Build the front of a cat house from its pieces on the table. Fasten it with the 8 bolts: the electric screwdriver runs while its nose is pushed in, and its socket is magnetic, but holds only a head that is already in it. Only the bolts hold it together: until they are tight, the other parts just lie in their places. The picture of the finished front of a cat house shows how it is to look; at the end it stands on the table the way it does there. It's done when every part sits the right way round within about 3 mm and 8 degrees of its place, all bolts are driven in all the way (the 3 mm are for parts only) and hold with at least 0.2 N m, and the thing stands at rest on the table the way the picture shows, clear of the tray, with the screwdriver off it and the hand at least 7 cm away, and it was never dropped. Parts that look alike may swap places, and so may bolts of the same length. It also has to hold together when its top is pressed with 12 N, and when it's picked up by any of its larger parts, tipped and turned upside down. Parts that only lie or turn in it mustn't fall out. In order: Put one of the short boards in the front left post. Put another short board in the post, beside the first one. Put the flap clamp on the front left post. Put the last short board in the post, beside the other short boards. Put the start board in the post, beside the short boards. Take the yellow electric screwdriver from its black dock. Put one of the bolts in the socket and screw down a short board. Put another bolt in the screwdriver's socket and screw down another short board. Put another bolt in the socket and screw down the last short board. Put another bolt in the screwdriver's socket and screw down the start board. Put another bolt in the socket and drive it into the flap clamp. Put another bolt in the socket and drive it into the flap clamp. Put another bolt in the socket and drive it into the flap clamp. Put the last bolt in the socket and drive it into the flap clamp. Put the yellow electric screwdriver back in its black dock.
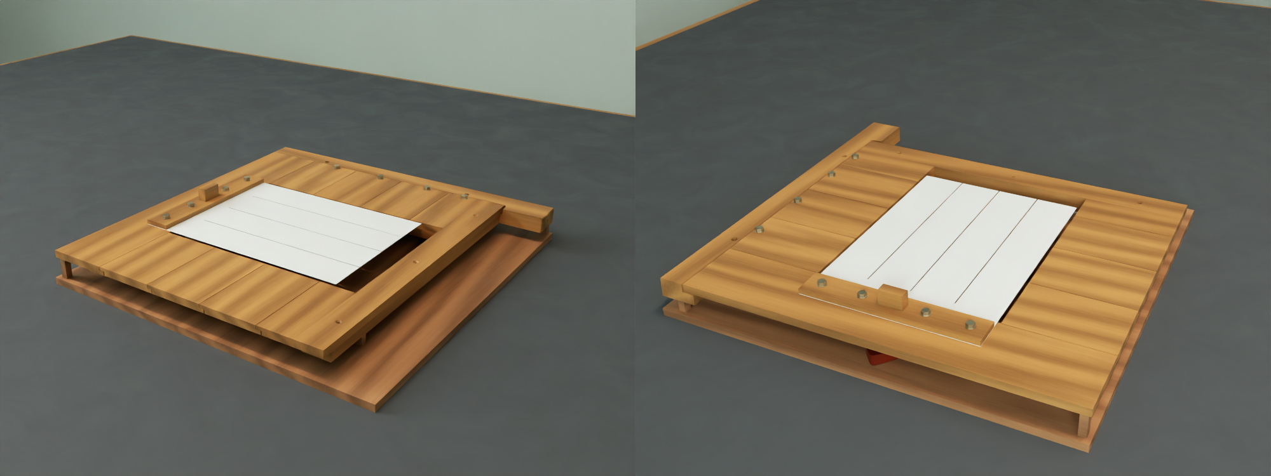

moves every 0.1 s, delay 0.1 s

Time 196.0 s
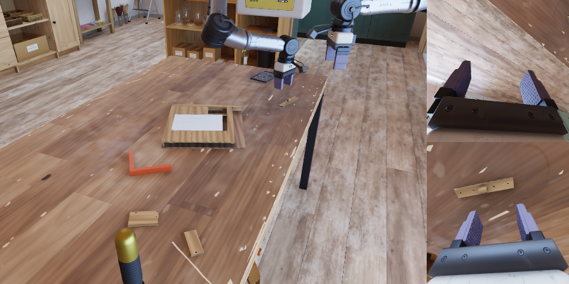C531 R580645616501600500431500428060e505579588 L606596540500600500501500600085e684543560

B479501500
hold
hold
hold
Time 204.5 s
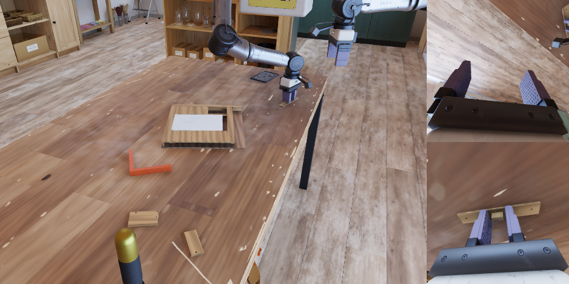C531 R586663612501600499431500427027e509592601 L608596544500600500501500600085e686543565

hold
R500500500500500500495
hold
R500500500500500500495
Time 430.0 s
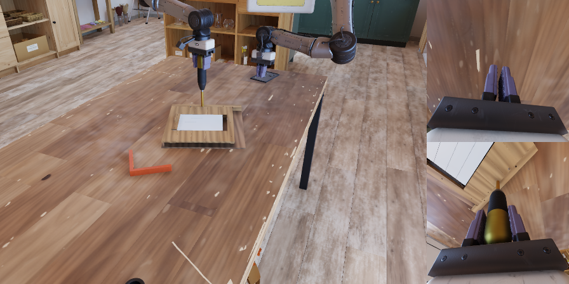C531 R488614582500600499421500561036e432551639 L553639624492599486413500548007e629596589

hold
R500505501
R499505501
hold
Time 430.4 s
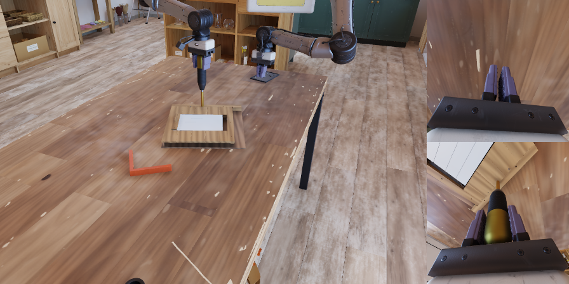C531 R488614582500600499421501561036e432551639 L553639624492599486413500548007e629596589

hold
hold
hold
hold
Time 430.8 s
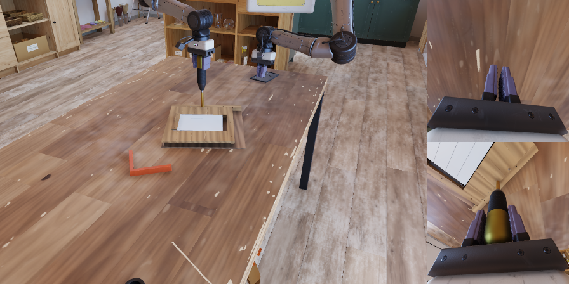C531 R488614582500600499421501561036e432551639 L553639624492599486413500548007e629596589

R500504501
hold
hold
R501504501
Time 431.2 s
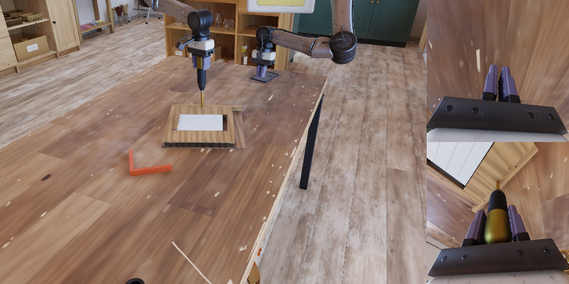C531 R488614582500600499421501561036e432551639 L553639624492599486413500548007e629596589

R500505501
hold
hold
hold
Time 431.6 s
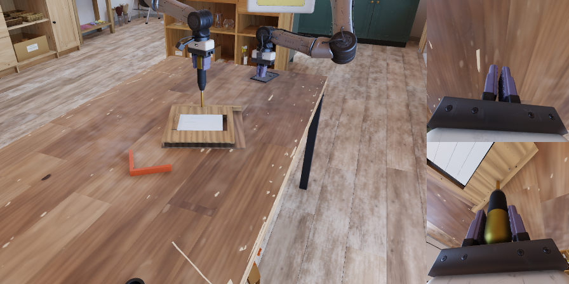C531 R488615582500600499421501561036e432551639 L553639624492599486413500548007e629596589

R501504500
hold
hold
R500504501
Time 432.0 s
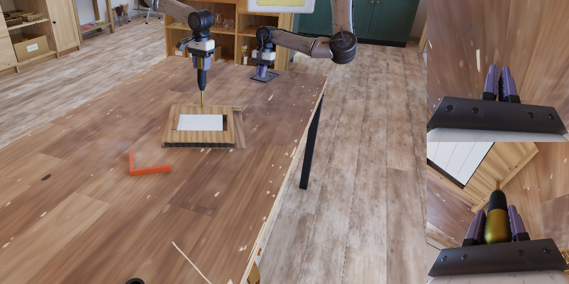C531 R488615582500600499421500561036e432551639 L553639624492599486413500548007e629596589

hold
hold
hold
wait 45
R500503501 L501504501
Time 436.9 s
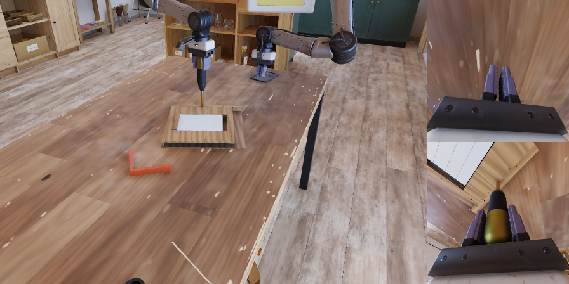C531 R488615582500600499421501561036e432551639 L553639624492599486413500548007e629596589

R500501501 L502513501
R500496501 L502520501
R500491501 L501522501e502505504
R500484500 L500517501
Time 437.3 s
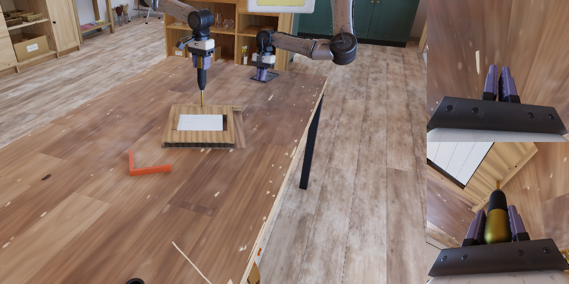C531 R488613582500600498421501561036e432551639 L554645624492599486413500548007e630599591

R502472498 L499508500
R507464496
R513459495e503485489
R518457494
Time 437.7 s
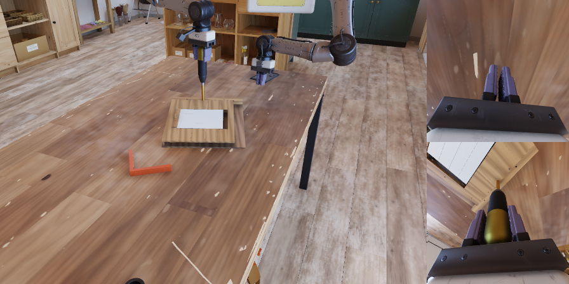C531 R491602581499600499421500562036e432546637 L554649624492599486413500549007e630599592

R520456494
R520457495
R519459494
R517465494e508484484
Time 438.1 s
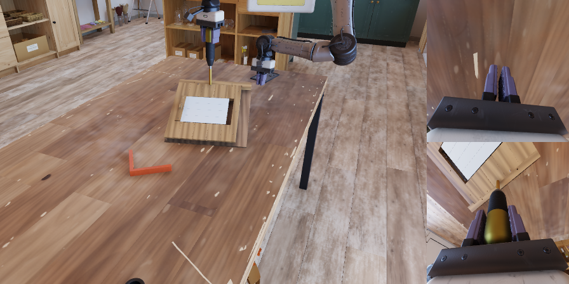C531 R499583579500600499421500561036e436540629 L554649624492599486413500548007e630599592

R513474496 Le499501499
R508484498e504492492
R503494500
hold
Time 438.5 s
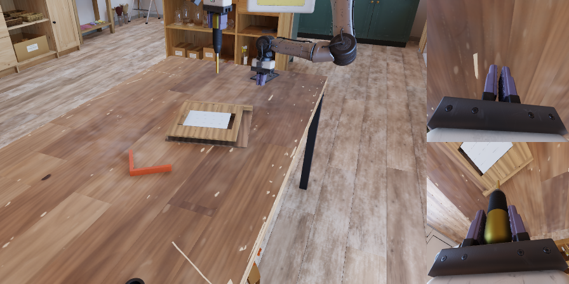C531 R504573578500600499421501561036e438536625 L554648625492599486413500548007e630598592

hold
hold
hold
hold
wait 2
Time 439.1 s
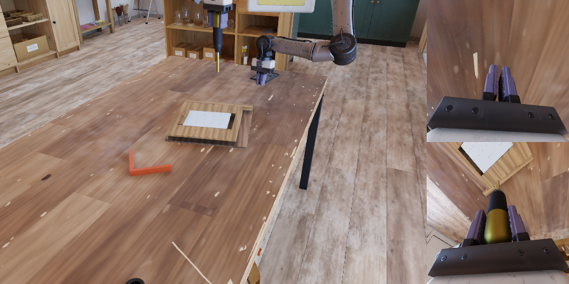C531 R504574578500600499421501561036e438536625 L554649624492599486413500548007e630598592

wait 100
B498501499
B491503494
B480506487
B467509479
B456512472
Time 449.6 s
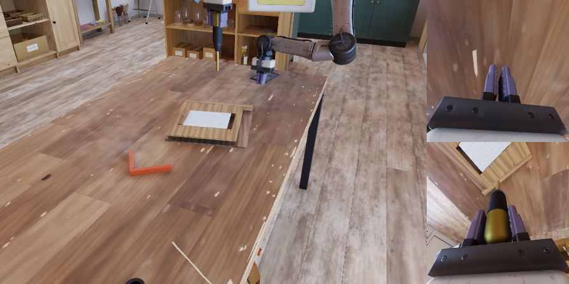C531 R504573585500600498423501564036e439536638 L554648630492599486414500551007e630598598

B448514467
B442514464
B440512463
B440510463
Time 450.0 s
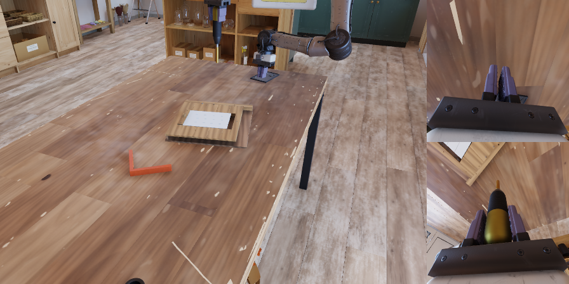C531 R504574616500600498430501571036e445536677 L559649656490599487420500559007e630598616

B445508466
B452506470
R500498498 B461504476
B473502483
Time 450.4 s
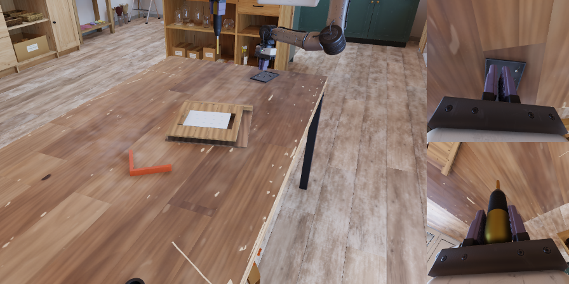C531 R505574647500600499437501578036e451536711 L564649682489599488426500567007e630598633

B486500491
hold
hold
hold
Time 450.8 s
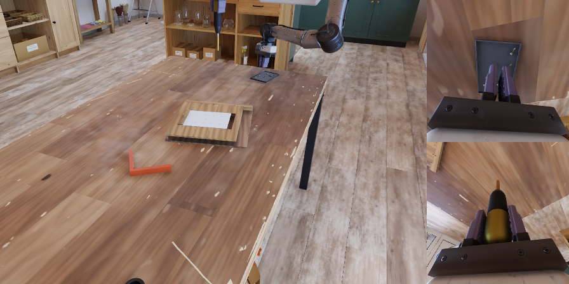C531 R505574655499600499439501579036e452536717 L564649687489599488428500569007e630598636

hold
hold
hold
hold
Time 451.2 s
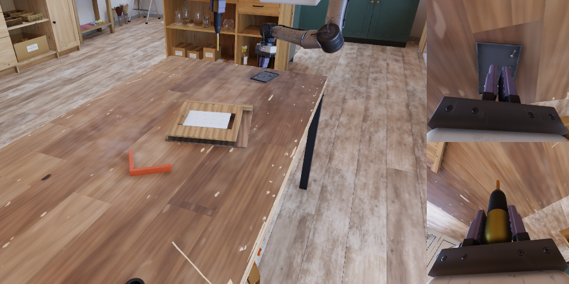C531 R505574654499600499439501579036e452536717 L564649687489599488428500569007e630598636

hold
hold
hold
hold
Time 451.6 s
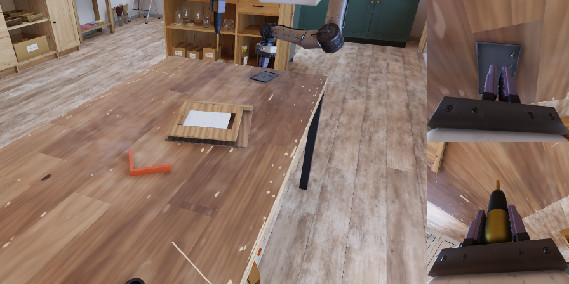C531 R505574654499600499439501579036e452536717 L564649687489599488428500569007e630598636

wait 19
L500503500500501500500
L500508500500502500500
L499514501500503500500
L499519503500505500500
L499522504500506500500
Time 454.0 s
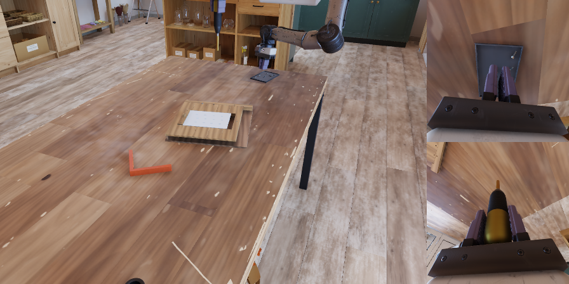C531 R505574654499600499439501579036e452536717 L564653687488599489430500572007e630600637

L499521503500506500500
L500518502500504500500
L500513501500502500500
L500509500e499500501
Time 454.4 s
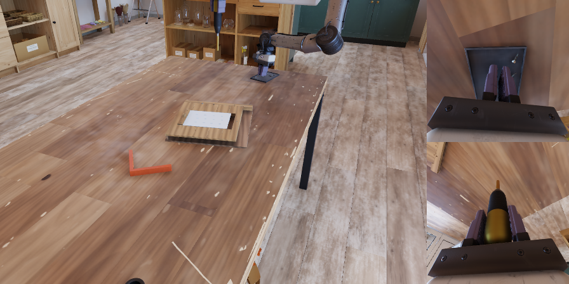C531 R505574654499600499439501579036e452536717 L564662688488599490436500576007e630602639

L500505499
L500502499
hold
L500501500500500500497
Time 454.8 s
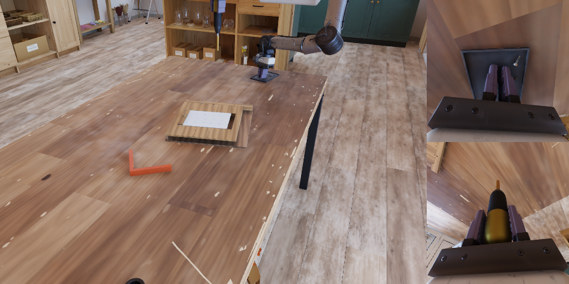C531 R505574654499600499439501579036e452536717 L564664688488599490436500577006e630602639

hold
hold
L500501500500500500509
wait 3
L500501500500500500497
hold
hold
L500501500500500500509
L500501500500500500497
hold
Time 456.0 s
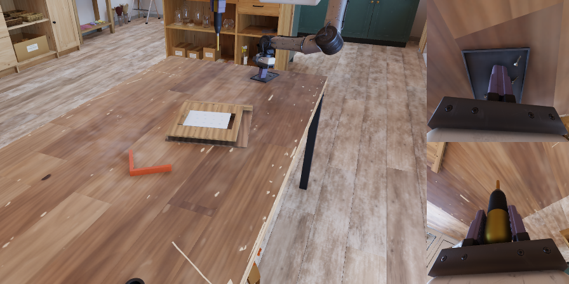C531 R505574654499600499439501579036e452536717 L564664688488599490436500577002e630602639

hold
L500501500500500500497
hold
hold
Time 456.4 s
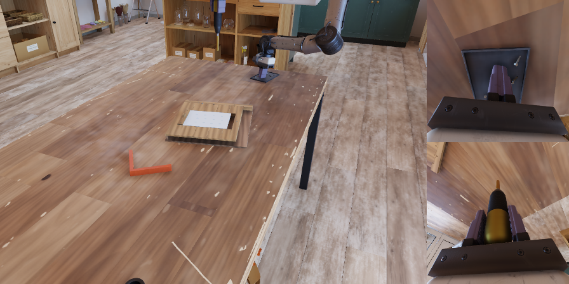C531 R505574654499600499439501579036e452536717 L564664688488599490436500577000e630602639

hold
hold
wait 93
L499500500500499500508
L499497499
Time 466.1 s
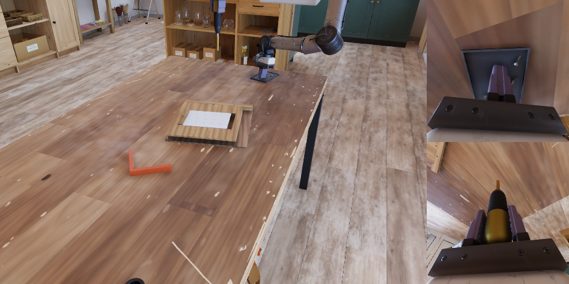C531 R505574654499600499439501579036e452536717 L564664688488599490436500577000e630602639

L499493499
L501488501500495501500
L502487504500488500500
L502490506500479500500
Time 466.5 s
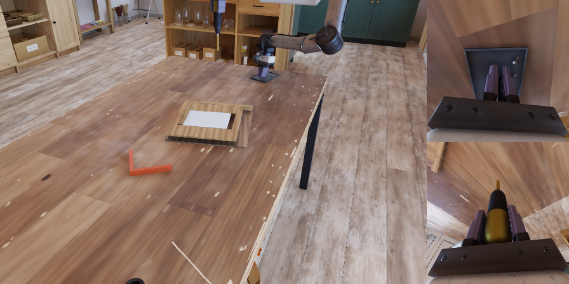C531 R505573654499600499439501579036e452536717 L564660689488599489431500573006e631602640

L501493508500472500500e502515515
L502496509500469500500
L502498509500470500500
L502499508500477500500
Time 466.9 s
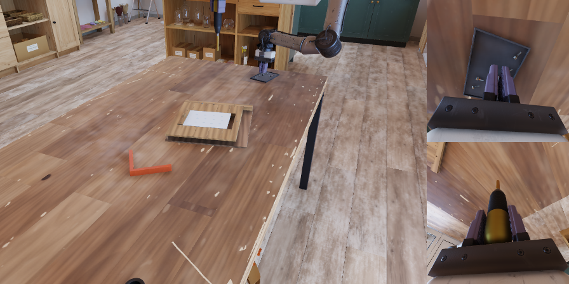C531 R505574654499600499439501579036e452536717 L565657692494599486408500538006e632610648

L501500505499485500500
L500500501499492500500e499502504
hold
hold
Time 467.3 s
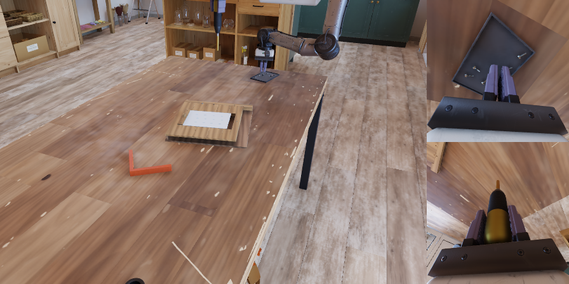C531 R505573654499600499439501579036e452536717 L565657694497599485402500519006e632612651

hold
hold
hold
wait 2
L500500500
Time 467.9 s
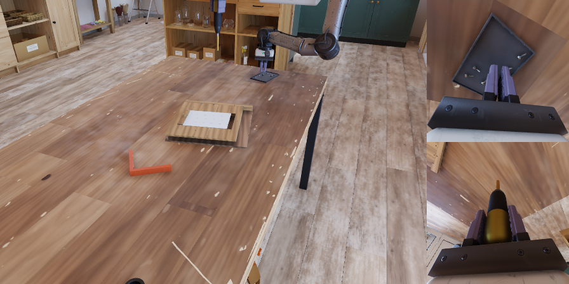C531 R505574654499600499439501579036e452536717 L565657694497599485402500519006e632612651

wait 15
L500501500500501500500
L499504500500505500500
L498508500500508500500
L498511501500510500500
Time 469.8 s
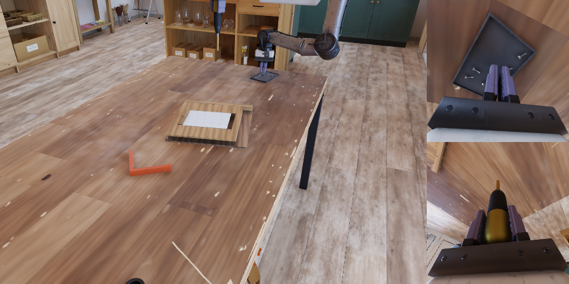C531 R505574654499600499439501579036e452536717 L565659694496599485403500525006e632611650

L499512501500510500500
L499510501501506500500
L500506500
L500504500500500500500
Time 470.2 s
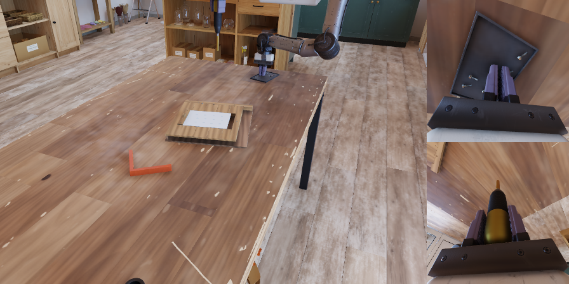C531 R505574654499600499439501579036e452536717 L565663694495599486406500535006e632611650

hold
hold
L499500500500500500497
hold
hold
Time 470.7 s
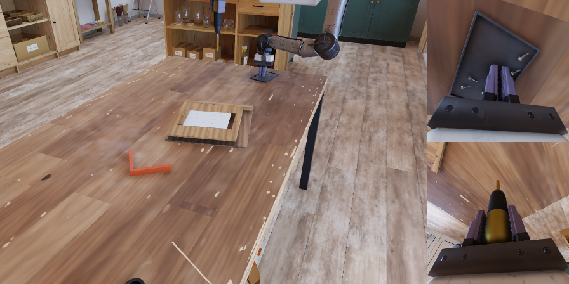C531 R505574654499600499439501579036e452536717 L565664694495599486406500535006e632611650

L500500499500500500509
L500500499500500500497
hold
L500500500500500500497
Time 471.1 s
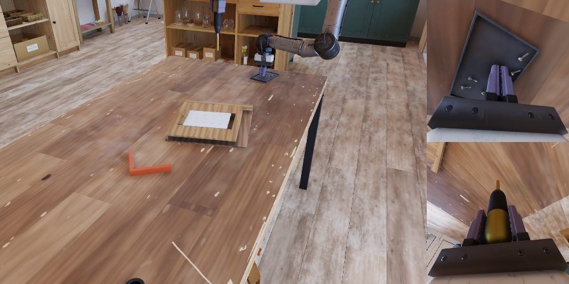C531 R505574654499600499439501579036e452536717 L565664694495599486406500535005e632611650

hold
hold
hold
hold
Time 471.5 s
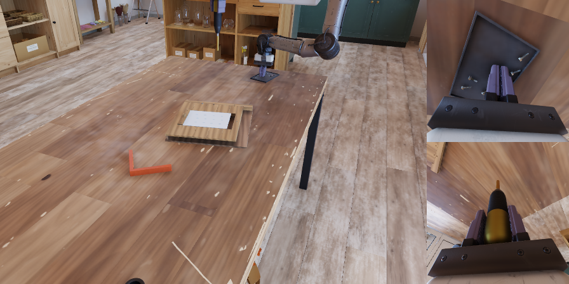C531 R505574654499600499439501579036e452536717 L565664694495599486406500535001e632611650

hold
hold
L499500500500500500509
hold
hold
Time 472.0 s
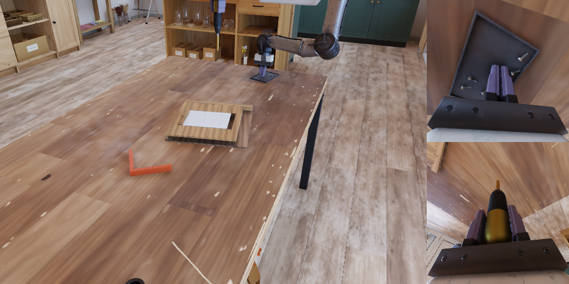C531 R505574654499600499439501579036e452536717 L565664694495599486406500535002e632611650

L500500499500500500509
hold
hold
L500500500
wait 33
Le492491491
Le484483484
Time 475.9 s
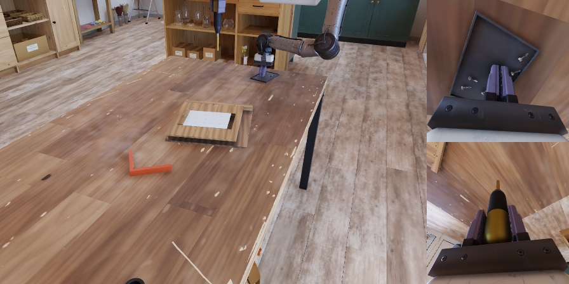C531 R505574654499600499439501579036e452536717 L565664694495599486406500535002e631610649

Le481481483
Le481480484
L500498500e484483488
L500495500
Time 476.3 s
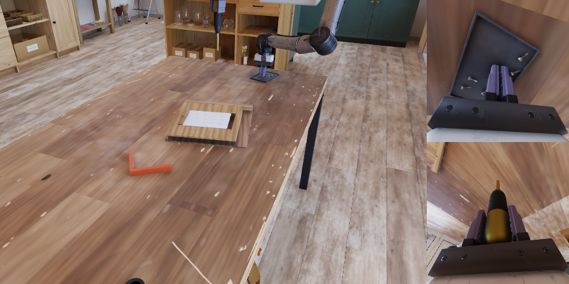C531 R505574654499600499439501579036e452536717 L565663694495599486406500535002e623602642

L498489499502498499500
L494483496506495498500
L487480491513490497500e503493491
L478481485520485496500
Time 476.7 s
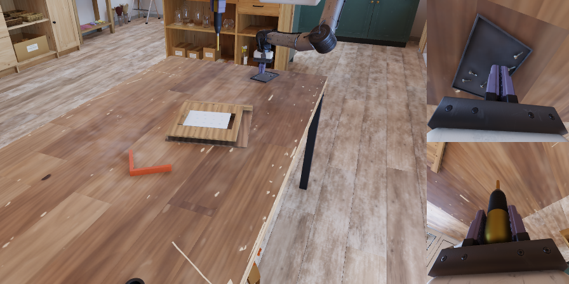C531 R505574654499600499439501579036e452536717 L562657692498600496404499527002e623599639

L471482482525481496500
L467483482528479497500
L464484481528478499500
L462485479528478501500
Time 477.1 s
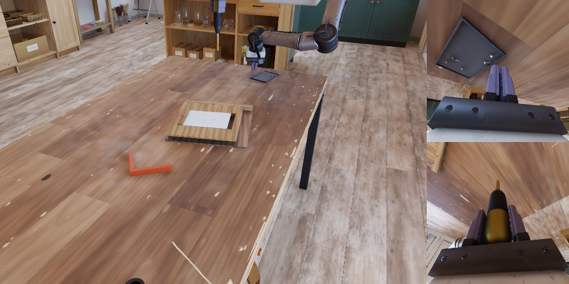C531 R505574654499600499439501579036e452536717 L548649684498594535400499495002e626600639

L461487478529478504500
L461488479528478507500
L461489481527478510500
L460490481526478512500
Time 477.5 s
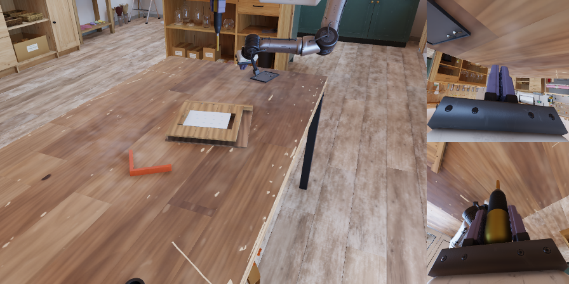C531 R505574654499600499439501579036e452536717 L531643674472569567407499463002e626605644

R500498502 L459492479525478513500
R501497504 L460494477524477515500
R501502505 L462496477522477517500
R501514502 L465497478520479518500e480508527
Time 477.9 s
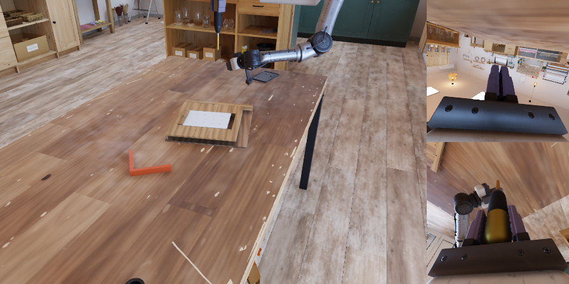C531 R505574656499600498439501579036e452536718 L514640663437532570425499433002e621611655

R500520500 L469498480516482517500
R500518499 L477498485511487513500
R500512500 L486499492506492507500
L494500497502496503500
